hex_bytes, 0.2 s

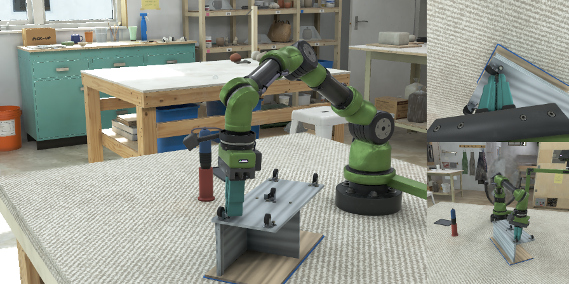R 33 397 1118, -6 100 -1, -23 -1 97, 6. Camera 540, 0 23 97, 100 2 0

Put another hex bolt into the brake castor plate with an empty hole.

8017FC80E800800800FFF
